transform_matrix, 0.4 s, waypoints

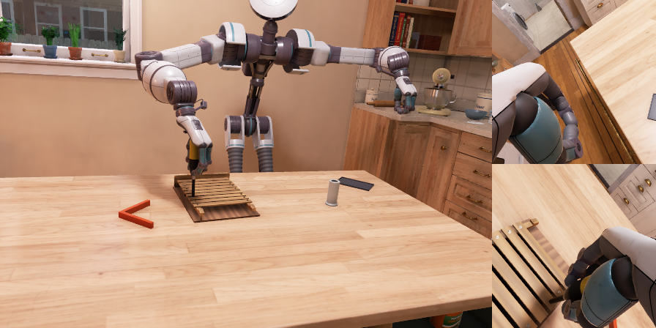R 827 -486 143, -9 -13 -99, 90 41 -14, 20, tips 22 39 152, 34 79 154, 9 81 154. L 598 481 305, 0 0 -100, -100 0 0, 0, tips 24 -50 133, 28 -64 135, 9 -54 88. Base. Camera 2050 -702 539, -91 30 -29, 29 96 8
right matrix: -0.421 0.902 -0.093 0.827 0.904 0.408 -0.131 -0.486 -0.080 -0.139 -0.987 0.143; gripper: 0.020; thumb: 0.022 0.039 0.152; index: 0.034 0.079 0.154; middle: 0.009 0.081 0.154
left matrix: 0.000 -1.000 0.001 0.598 -1.000 0.000 -0.001 0.481 0.001 -0.001 -1.000 0.305; gripper: 0.000; thumb: 0.024 -0.050 0.133; index: 0.028 -0.064 0.135; middle: 0.009 -0.054 0.088
base: 0.000 0.000 0.000

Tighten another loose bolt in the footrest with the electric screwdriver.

right matrix: -0.641 0.766 -0.058 0.826 0.764 0.628 -0.147 -0.486 -0.076 -0.138 -0.988 0.143; gripper: 0.006; thumb: 0.023 0.062 0.144; index: 0.032 0.073 0.153; middle: 0.009 0.068 0.149
left matrix: 0.000 -1.000 0.002 0.598 -1.000 0.000 -0.001 0.481 0.001 -0.002 -1.000 0.305; thumb: 0.024 -0.051 0.133; index: 0.028 -0.064 0.134
